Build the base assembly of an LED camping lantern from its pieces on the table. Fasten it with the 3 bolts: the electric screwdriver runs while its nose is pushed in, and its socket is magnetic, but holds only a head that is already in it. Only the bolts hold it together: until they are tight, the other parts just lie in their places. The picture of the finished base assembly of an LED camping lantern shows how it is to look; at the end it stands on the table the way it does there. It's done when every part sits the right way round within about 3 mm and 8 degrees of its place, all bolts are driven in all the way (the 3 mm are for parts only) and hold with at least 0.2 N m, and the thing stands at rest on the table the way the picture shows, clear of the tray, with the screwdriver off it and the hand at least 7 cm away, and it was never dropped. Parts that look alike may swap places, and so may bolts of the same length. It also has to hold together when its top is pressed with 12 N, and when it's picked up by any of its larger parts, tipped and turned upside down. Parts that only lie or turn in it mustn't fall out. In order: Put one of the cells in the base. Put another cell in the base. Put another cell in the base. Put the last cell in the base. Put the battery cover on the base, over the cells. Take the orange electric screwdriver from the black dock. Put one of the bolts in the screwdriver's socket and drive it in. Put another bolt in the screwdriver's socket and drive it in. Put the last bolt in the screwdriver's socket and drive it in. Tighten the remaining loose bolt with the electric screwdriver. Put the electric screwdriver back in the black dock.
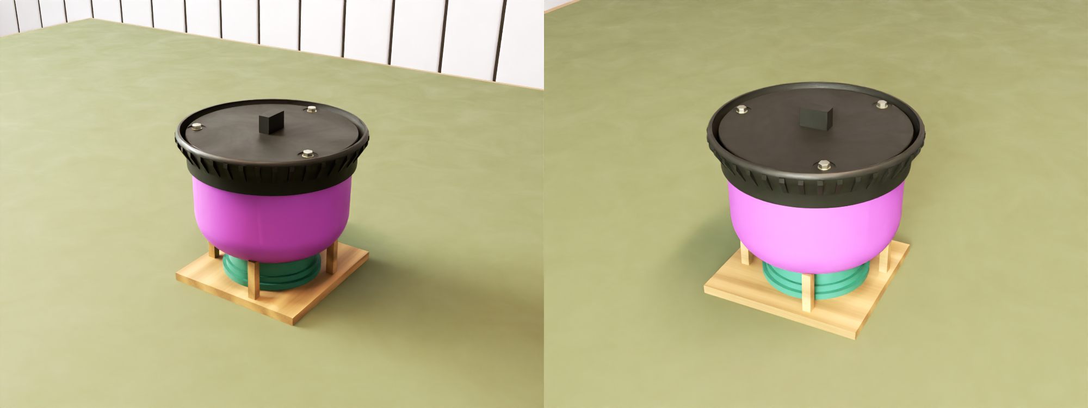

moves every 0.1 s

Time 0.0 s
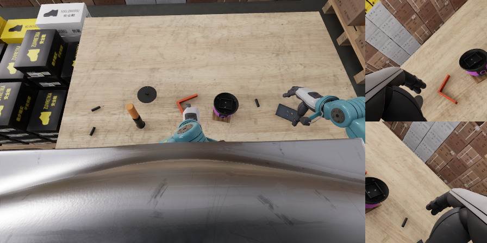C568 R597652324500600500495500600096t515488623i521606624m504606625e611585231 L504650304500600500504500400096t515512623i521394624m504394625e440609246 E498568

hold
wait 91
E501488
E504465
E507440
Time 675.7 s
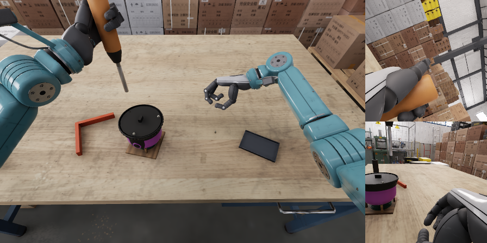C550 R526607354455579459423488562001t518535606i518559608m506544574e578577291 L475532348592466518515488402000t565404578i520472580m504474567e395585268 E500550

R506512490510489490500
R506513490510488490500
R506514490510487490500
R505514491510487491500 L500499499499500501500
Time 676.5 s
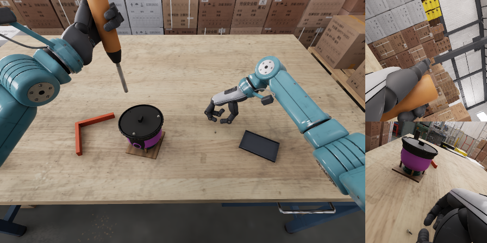C550 R531620347491596473404499529001t518535606i518559608m506544574e580579289 L475532347592466518515487402000t565404578i520472580m504474567e395585268 E500550

R501513497502496498500 L501500500
R500509499
R500504500
L500499500
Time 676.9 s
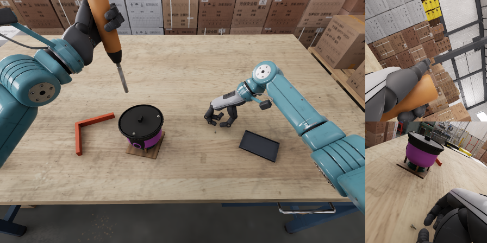C550 R531623347492596473404499527001t518535606i518559608m506544574e579580288 L475532347592466518515487402000t565404578i520472580m504474567e395585268 E500550

hold
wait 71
R500501499500501500500
R499502497500502500500
R498503496500503500500
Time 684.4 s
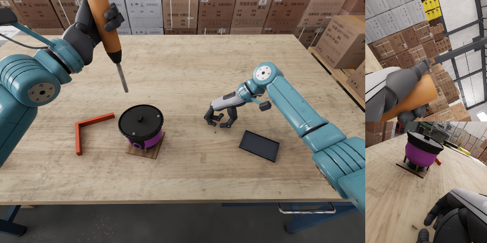C550 R531623346491596473404500529001t518535606i518559608m506544574e580580288 L475532347592466518515487402000t565404578i520472580m504474567e395585268 E500550

R498502497500503500500
R498503497500503500500
R499503497
R499504496500502500500
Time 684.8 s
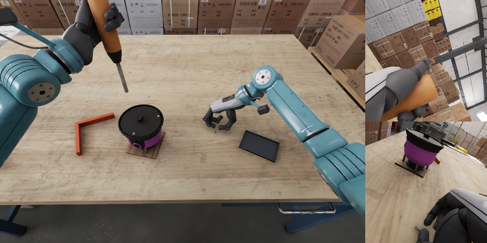C550 R530624345491596474405500532001t518535606i518559608m506544574e581582286 L475532348592466518515487402000t565404578i520472580m504474567e395585268 E500550

R499504497500503500500
R499504498
R499504499
R499505498500501500500
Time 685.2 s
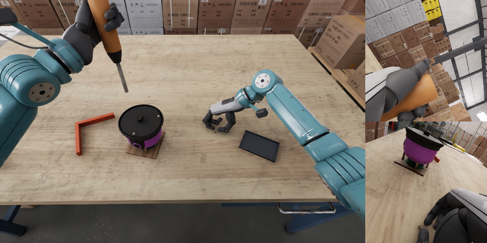C550 R530626344490596474406500535001t518535606i518559608m506544574e582584284 L475532348592466518515487402000t565404578i520472580m504474567e395585268 E500550

R499505498
R500505499
R500505500
R500500500
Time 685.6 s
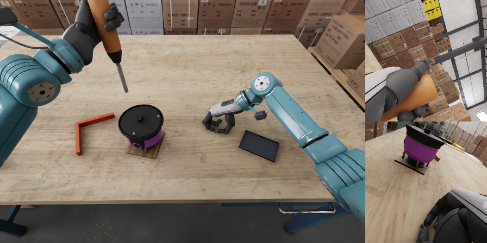C550 R530628344490596474407499536001t518535606i518559608m506544574e582585284 L475532347592466518515487402000t565404578i520472580m504474567e395585269 E500550

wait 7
Rt499499501
hold
hold
hold
R500501500
R500502500
R500503499
hold
Rt500504500i500495500
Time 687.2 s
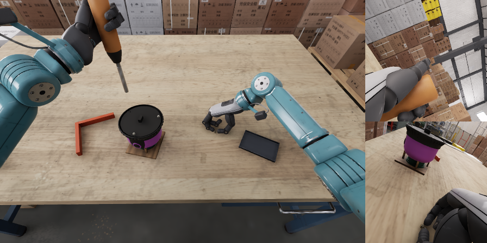C550 R530628344490596474407500536001t517535606i518559608m506544574e582585284 L475532348592466518515487402000t565404578i520472580m504474567e395585268 E500550

hold
Ri500495500
Ri501495500
Rt500501500
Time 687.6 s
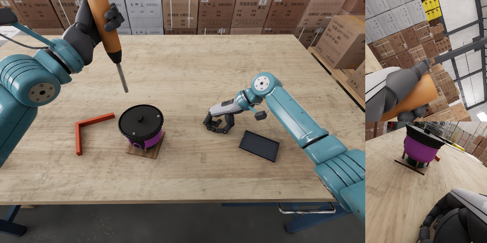C550 R530628344490596474407499536000t518538606i519554608m506544574e582585284 L475532348592466518515487402000t565404578i520472580m504474567e395585268 E500550

Rt500503500
Rt500499500i499500500
Rt500500499i500498499m500500499
R500502500m500500497
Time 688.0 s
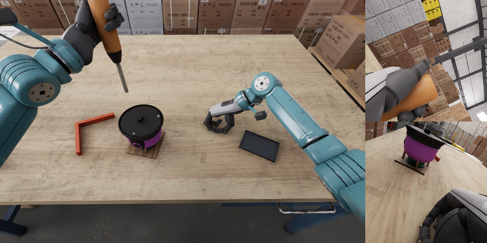C550 R530628344490596474407499536000t518539606i519552608m506544574e582585284 L475532348592466518515487402000t565404578i520472580m504474567e395585268 E500550

R500500500t500501500
R501498500m500500497
R501496500m500500497
R500493500t500502499
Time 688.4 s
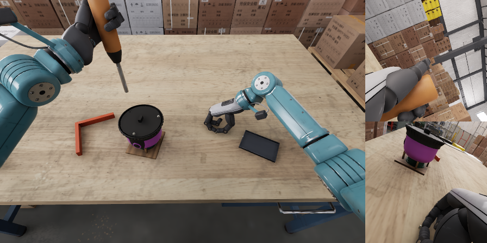C550 R530627344490596474407500536000t518538606i519551608m506544570e582585284 L475532347592466518515487402000t565404578i520472580m504474567e395585268 E500550

R499492500
R500492500
R500492499
R500493499
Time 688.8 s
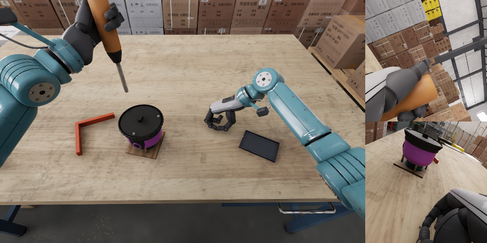C550 R530624344490596474407500536000t518538606i519551608m506544569e582584284 L475532347592466518515487402000t565404578i520472580m504474567e395585268 E500550

R500495500
R500497500
hold
hold
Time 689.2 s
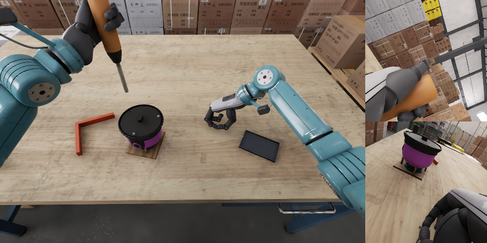C550 R530622344490596474407500536000t518538606i519551608m506544569e583584284 L475532347592466518515487402000t565404578i520472580m504474567e395585268 E500550

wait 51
R500499500 L501499500
R499492501500500501500 L508497499502501497500
R498484502499501502500 L517494498505501491500
R497480503496504505500 L525493497508502487500
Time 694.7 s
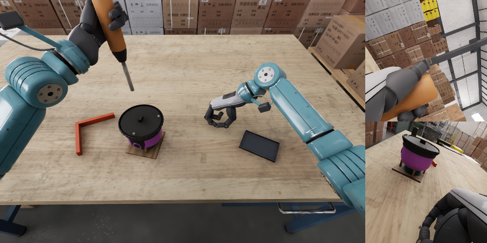C550 R529619344488596474407499536000t518538606i519551608m506544569e583583285 L479530347590460516513490401000t565404578i520472580m504474567e401589269 E500550

R495480505493506509500 L529493497509502485500
R493482507491508512500 L531495497509502484500
R491485508489508512500 L531498498509502484500
R491487508489508511500 L530504498509502484500
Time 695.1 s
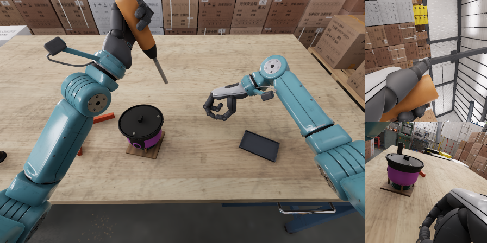C550 R526611346471589464412490546000t518538606i519551608m506544569e580581287 L490528346579439507509501400000t565404578i520472580m504474567e421599270 E500550

R490487508489509511500 L528510498508502485500
R490488507489509511500 L521514499506502490500
R490488507489509511500 L512515500
R490488508489509510500 L504510500501500499500
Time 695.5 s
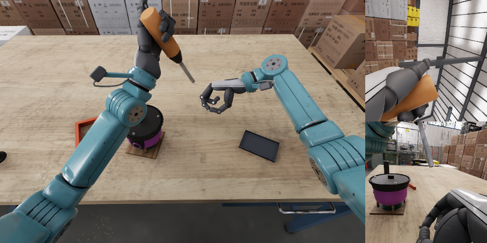C550 R521606349453576455421485559000t518538606i519551608m506544569e576580289 L499532345569427499507508401000t565404578i520472580m504474567e431602270 E500550

R490489508489509510500
R490489507488509510500
R491490507488509510500
R490489507488509510500
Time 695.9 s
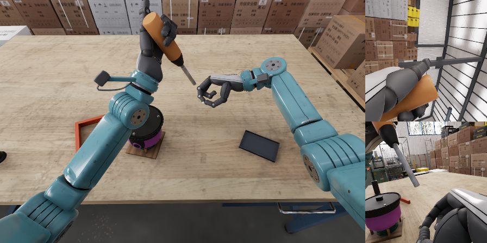C550 R516600352437560451431486571000t518538606i519551608m506544569e573580290 L499534345568427499507508401000t565404578i520472580m504474567e431602269 E500550

R491489506488509509500
R492488505487509509500 L500499500
R492488505487509509500
R493488503488509509500
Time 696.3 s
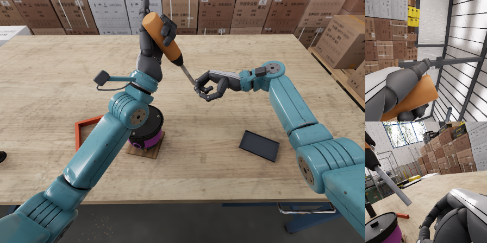C550 R512595355423541450443492582000t518538606i519551608m506544569e572582289 L499534345568427499507508401000t565404578i520472580m504474567e431602269 E500550

R495487502488509509500
R498488502489507508500
R499490501491506506500
R500494500495504504500
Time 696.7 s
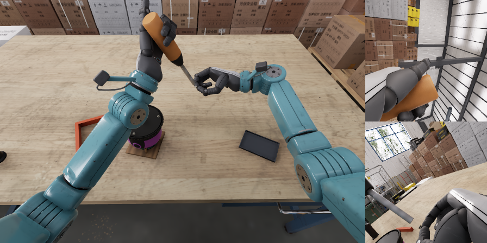C550 R511590356415526454452498588000t518538606i519551608m506544569e572586286 L499534345568427499507508401000t565404578i520472580m504474567e431602269 E500550

hold
R500500500
hold
hold
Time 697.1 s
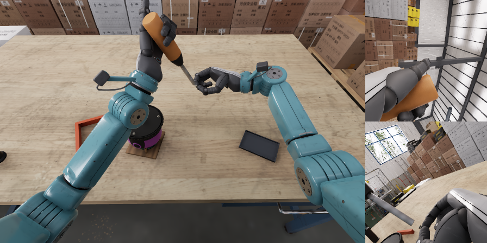C550 R510589356413522455454500589000t518538606i519551608m506544569e572586285 L499534345568427499507508401000t565404578i520472580m504474567e431602269 E500550

hold
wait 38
R500499499t500504498i501496498
R499498499t500508496i501493496m500500499
R498497499t501512493i502489493m500500497
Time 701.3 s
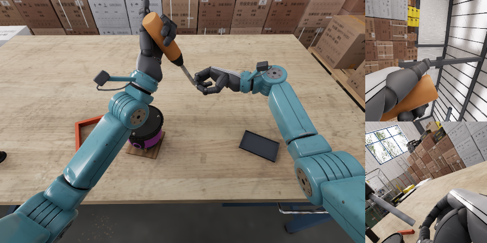C550 R510588356413522455454500589000t517539606i519551608m506544568e572586285 L499534345568427499507508401000t565404578i520472580m504474567e431602269 E500550

R497495499
R498495498m500500497
Rm500501497
hold
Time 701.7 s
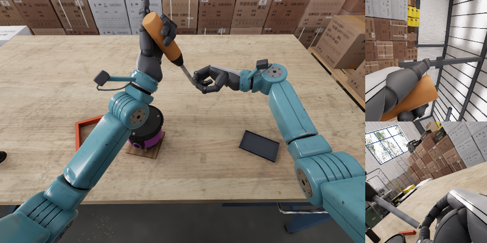C550 R510587355413522455454500589000t518539606i520551608m507544564e572587285 L499534345568427499507508401000t565404578i520472580m504474567e431602269 E500550

Rm500501498
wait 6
Rt502512493
hold
hold
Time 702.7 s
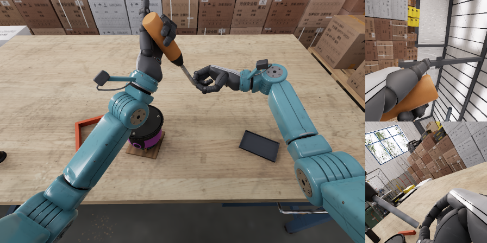C550 R510587355413522455454500589000t518539606i520551608m507545563e572587285 L499534345568427499507508401000t565404578i520472580m504474567e431602269 E500550

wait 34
R499500500
R499499500
R498498499
R498497499
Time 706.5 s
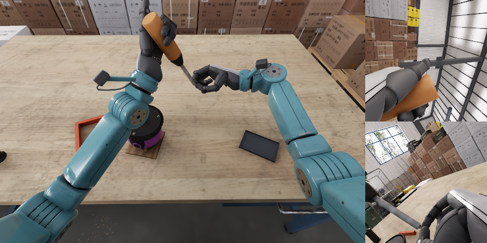C550 R509586355413522455454500589000t518539606i520551608m507545563e572587285 L499534345568427499507508401000t565404578i520472580m504474567e431602269 E500550

R499497499
R499496499
R498495499
R498495499
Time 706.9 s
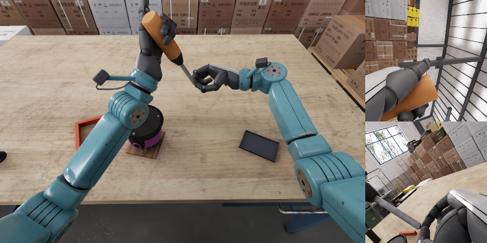C550 R509585355413522455454500589000t517539606i520551608m507545563e572587285 L499533345568427499507508401000t565404578i520472580m504474567e431602269 E500550

R498495499
R498496499
R498496499
R497495499
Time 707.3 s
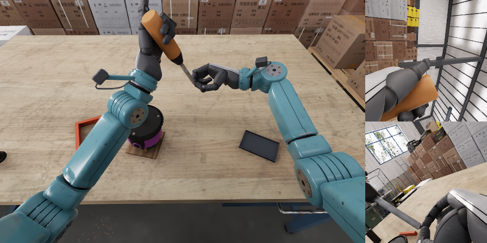C550 R508585355413522455454500589000t517539606i520551608m507545563e572587285 L499533345568427499507508401000t565404578i520472580m504474567e431602269 E500550

hold
R498496499501500498500
R498496499502500497500
R499495499503499496500t502512493i502488492
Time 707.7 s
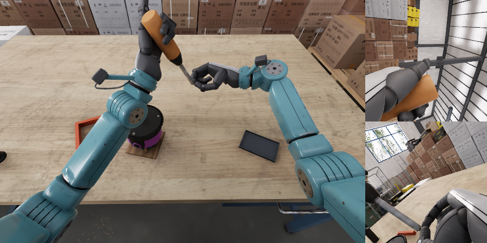C550 R508585355414526456454500589000t517539606i519551608m507545563e572587285 L499533345569428499507508401000t565404578i520472580m504474567e431602269 E500550

R498496499502499496500t503512493
R498496499502500496500
R498496499502500497500
hold
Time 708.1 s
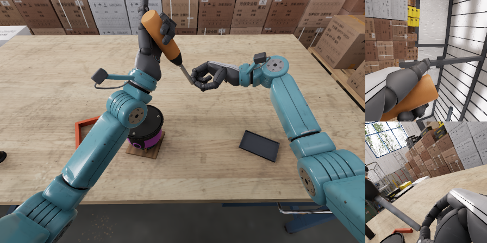C550 R508585355416531456454500589000t517539606i519551609m507545563e573586285 L499533345569428499507508401000t565404578i520472580m504474567e431602269 E500550

R499497499
R499499499500500502500
R500500499499500503500
R500501500498499504500
